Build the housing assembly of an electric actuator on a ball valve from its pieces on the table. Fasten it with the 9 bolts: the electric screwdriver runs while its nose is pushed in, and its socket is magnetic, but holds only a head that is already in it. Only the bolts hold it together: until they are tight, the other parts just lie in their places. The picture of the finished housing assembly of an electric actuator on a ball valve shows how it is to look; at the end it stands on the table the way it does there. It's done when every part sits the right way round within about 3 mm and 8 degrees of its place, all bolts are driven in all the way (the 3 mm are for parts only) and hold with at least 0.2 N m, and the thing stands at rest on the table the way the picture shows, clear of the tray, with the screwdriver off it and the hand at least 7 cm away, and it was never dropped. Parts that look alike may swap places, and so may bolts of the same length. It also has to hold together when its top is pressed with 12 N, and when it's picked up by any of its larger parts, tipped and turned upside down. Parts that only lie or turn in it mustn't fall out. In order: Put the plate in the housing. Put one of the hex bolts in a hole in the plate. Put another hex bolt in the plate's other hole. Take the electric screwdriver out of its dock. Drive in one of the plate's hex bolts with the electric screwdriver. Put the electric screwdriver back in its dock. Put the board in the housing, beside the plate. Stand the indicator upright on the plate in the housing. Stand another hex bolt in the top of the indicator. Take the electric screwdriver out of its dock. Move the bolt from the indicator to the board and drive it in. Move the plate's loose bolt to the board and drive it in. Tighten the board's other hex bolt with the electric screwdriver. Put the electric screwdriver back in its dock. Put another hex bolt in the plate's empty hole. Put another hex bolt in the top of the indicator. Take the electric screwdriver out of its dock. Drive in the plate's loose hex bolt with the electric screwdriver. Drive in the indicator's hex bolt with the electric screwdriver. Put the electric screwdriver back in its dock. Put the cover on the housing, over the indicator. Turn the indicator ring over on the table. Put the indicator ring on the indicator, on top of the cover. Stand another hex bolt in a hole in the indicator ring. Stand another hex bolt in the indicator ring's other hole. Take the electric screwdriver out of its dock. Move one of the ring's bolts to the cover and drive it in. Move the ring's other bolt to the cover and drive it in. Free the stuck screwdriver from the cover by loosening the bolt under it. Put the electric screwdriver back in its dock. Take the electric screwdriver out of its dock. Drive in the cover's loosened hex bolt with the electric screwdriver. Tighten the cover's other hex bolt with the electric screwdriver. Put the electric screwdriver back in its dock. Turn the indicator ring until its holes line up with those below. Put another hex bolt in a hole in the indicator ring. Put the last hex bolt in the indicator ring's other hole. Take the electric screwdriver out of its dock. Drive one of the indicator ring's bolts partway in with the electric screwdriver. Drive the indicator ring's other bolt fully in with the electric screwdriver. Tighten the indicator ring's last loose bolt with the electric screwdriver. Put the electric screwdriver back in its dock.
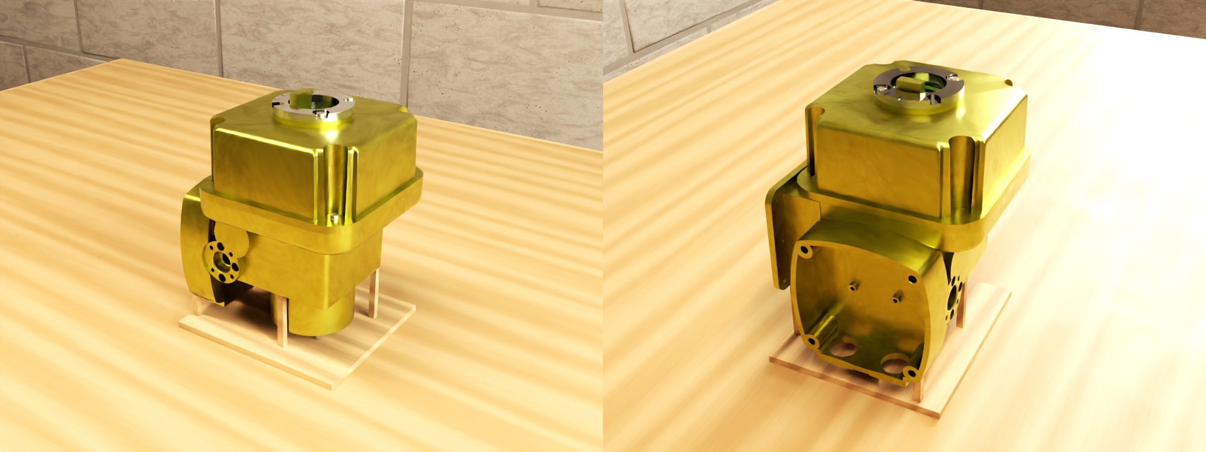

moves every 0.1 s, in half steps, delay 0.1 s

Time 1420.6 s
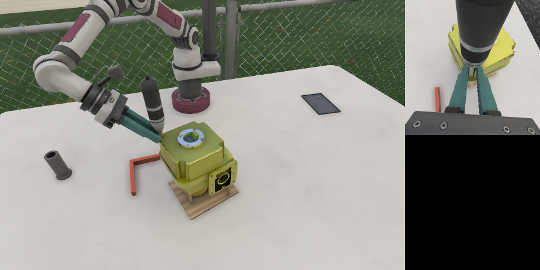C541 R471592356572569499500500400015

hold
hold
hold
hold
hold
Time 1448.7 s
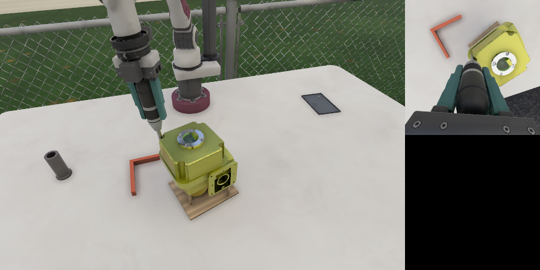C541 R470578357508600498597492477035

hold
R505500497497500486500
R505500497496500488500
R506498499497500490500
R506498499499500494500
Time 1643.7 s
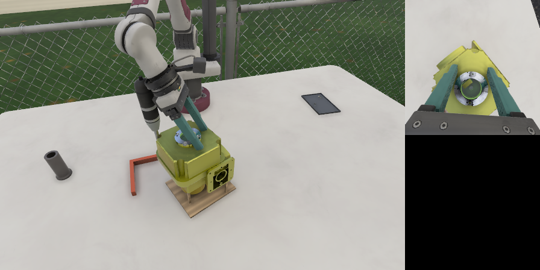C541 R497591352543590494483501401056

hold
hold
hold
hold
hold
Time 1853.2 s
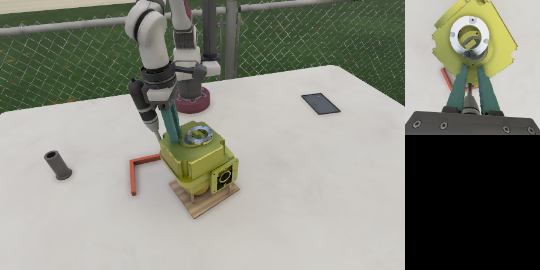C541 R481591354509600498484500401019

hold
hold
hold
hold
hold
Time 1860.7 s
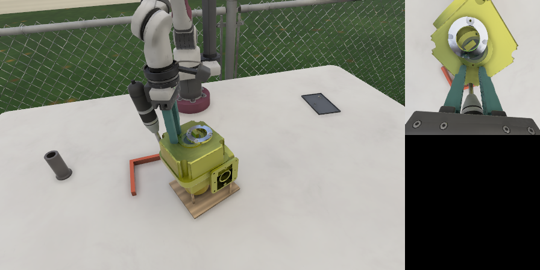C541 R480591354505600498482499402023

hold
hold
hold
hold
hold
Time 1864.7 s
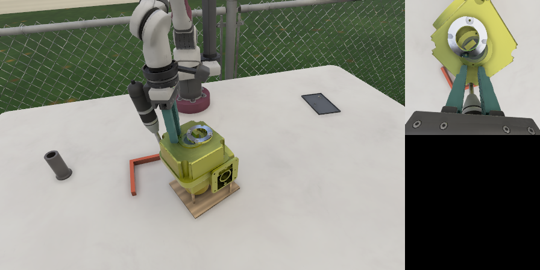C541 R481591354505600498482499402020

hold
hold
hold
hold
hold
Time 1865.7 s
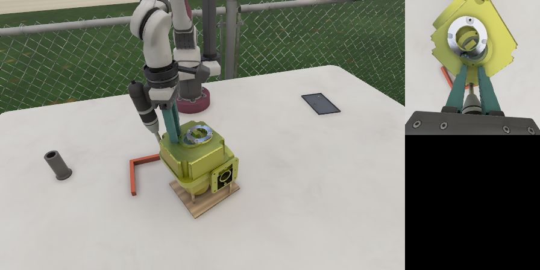C541 R481591354505600498482499402020

hold
hold
hold
hold
hold
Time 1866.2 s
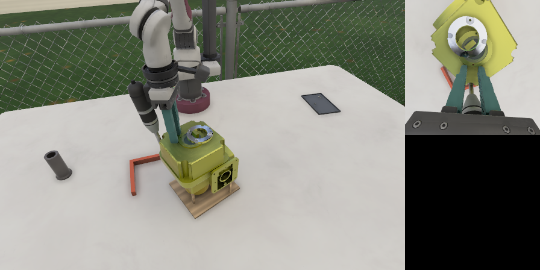C541 R481591354505600498482499402020

hold
hold
hold
hold
hold
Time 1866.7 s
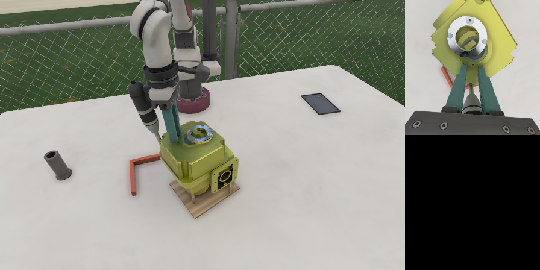C541 R481591354505600498482499402020

hold
hold
hold
hold
hold
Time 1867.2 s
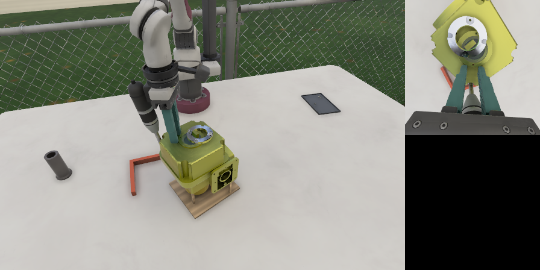C541 R481591354505600498482499402020

hold
hold
hold
hold
hold
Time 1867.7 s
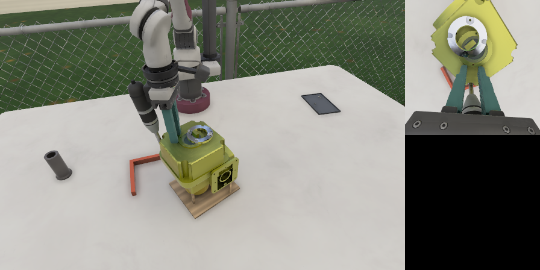C541 R481591354506600498482499402020

hold
hold
hold
hold
hold
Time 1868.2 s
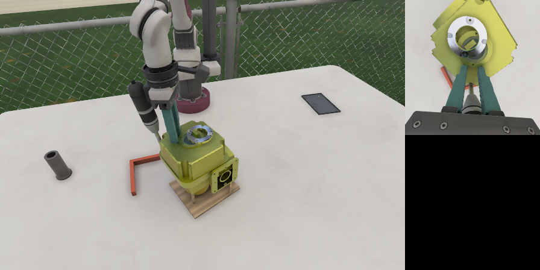C541 R481591354506600498482499402020

hold
hold
hold
hold
hold
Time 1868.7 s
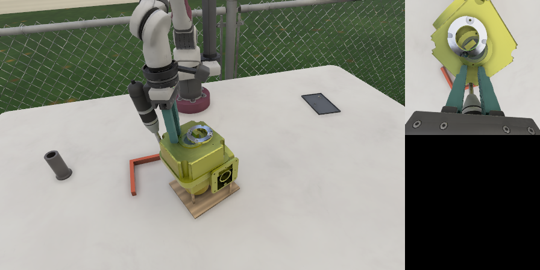C541 R481591354505600498482499402020

hold
hold
hold
hold
hold
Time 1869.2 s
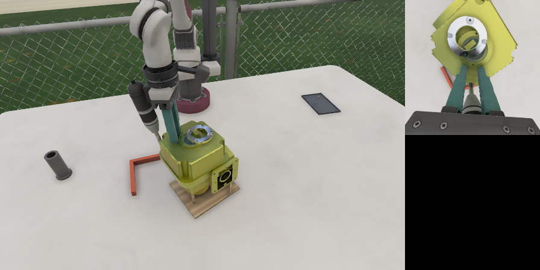C541 R481591354505600498482499402020

hold
hold
hold
hold
hold
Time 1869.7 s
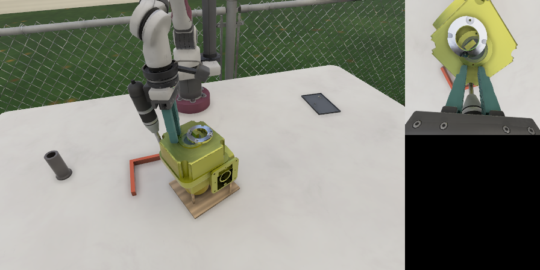C541 R481591354506600498482499402020

hold
hold
hold
hold
hold
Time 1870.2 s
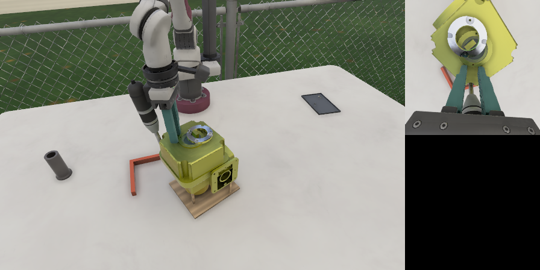C541 R481591354505600498482499402020

hold
hold
hold
hold
hold
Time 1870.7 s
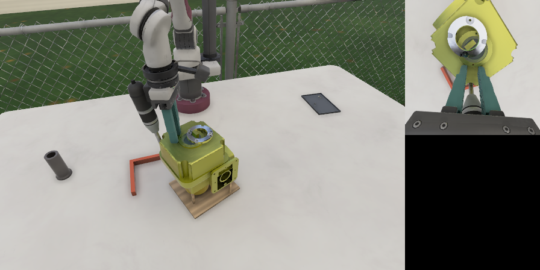C541 R481591354505600498482499402020

hold
hold
hold
hold
hold
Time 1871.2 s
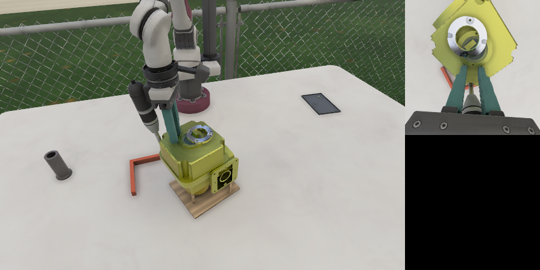C541 R481591354505600498482499402020

hold
hold
hold
hold
R503504501499500489503
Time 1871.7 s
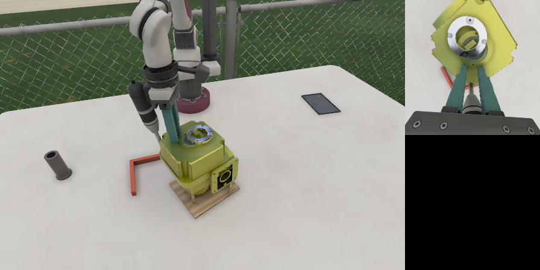C541 R481591354505600498482499402020

hold
R501502502500500491500
R501502502501502493495
R501502502502502495500
R500502500502500495500
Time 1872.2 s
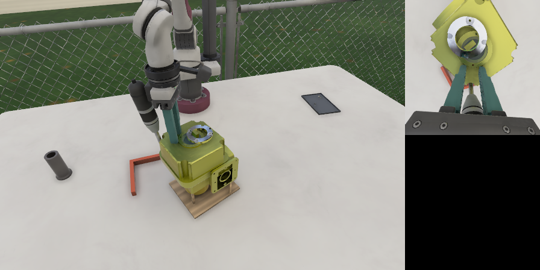C541 R481591354503600498482499402022

R500502500500500496506
R500500500500500496500
R500500500501500497500
R498500501501500497500
R498498501499500498500
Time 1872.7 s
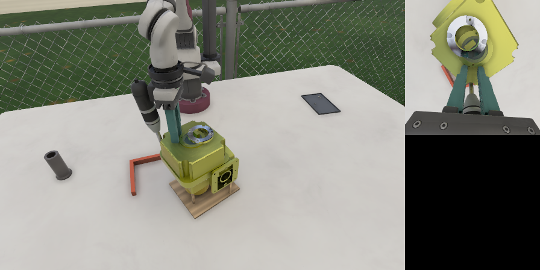C541 R481591354500600499482499402018

R497498499500500500500
R497498499500500500500
R497496499500500500500
R497496499501500502500
R497496499501500502500
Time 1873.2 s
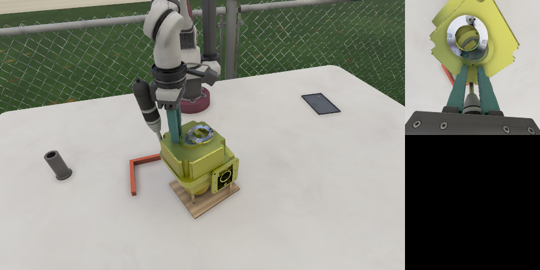C541 R481592354496600500482499402018

R497496499501500502500
R497494499
R496490497
R498490496
R499490498
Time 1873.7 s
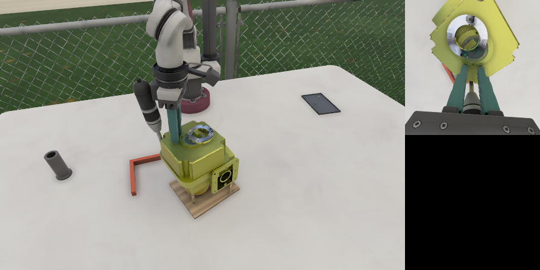C541 R481591354495600501482500402018

R497488499
R497486499
R498488501
R498490501
hold
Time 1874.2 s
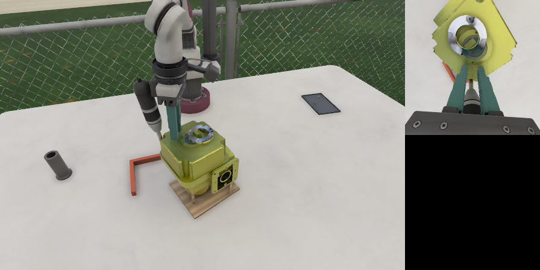C541 R481589354495600501482500402018

hold
hold
hold
hold
hold
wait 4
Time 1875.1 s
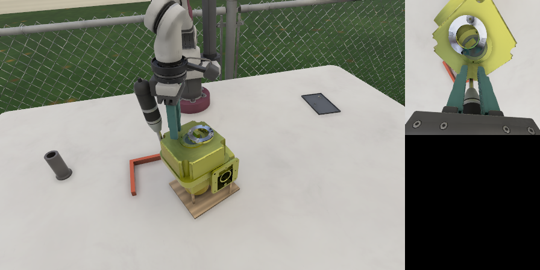C541 R481588354495600501482500402018

hold
hold
hold
hold
hold
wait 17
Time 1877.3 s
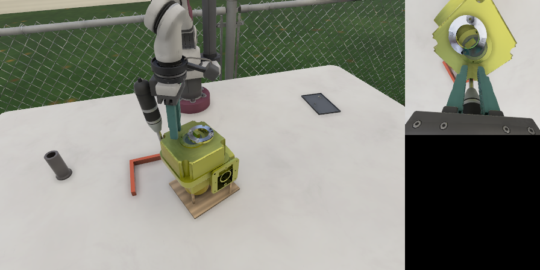C541 R481588354495600501482500402018

hold
hold
hold
hold
hold
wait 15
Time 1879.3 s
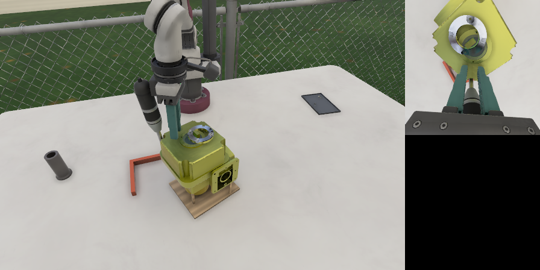C541 R481588354495600501482500402018

hold
hold
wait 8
R500496500498500501500
R502494499500500504500
R504492498501500506500
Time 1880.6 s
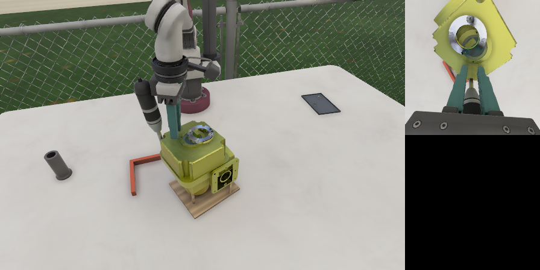C541 R481588354493600501483499402018

R504492498501500506500
R504494498501500506500
R504496500500502504500
hold
hold
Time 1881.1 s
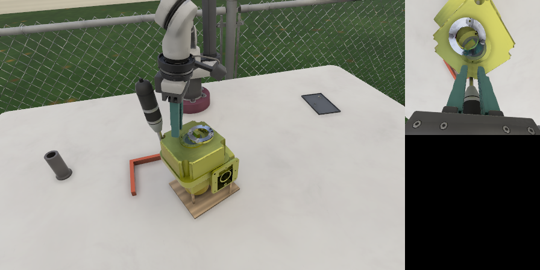C541 R482587354489599501482499402018

hold
hold
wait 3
R500496500
R502494499
R506488499
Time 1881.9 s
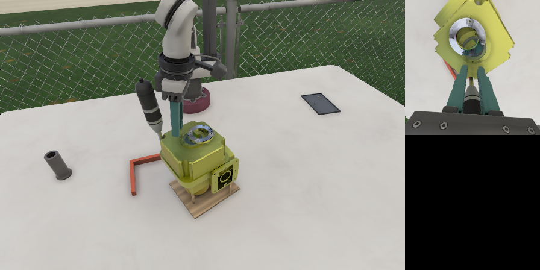C541 R482586354489599501482499402018

R508482498
R510478497
R512478496
R514478497
R513478500502498499538
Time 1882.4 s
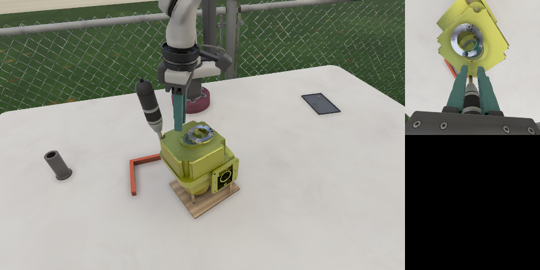C541 R485581353489599501482499402018

R509476504502490499500
R505476509504482498500
R498474517508466493500
R489474526510452490500
R482476535510440485500
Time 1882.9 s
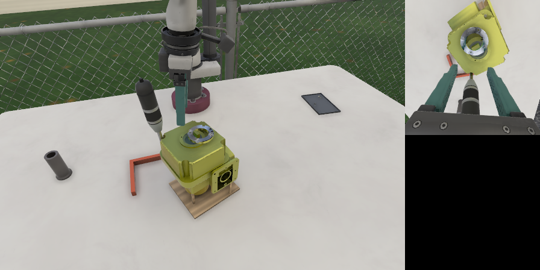C541 R485574356493600503506504400056

R481478540510432485500
R479482541509428484500
R476488540508428485500
R474498541504428486500
R474506541501428486500
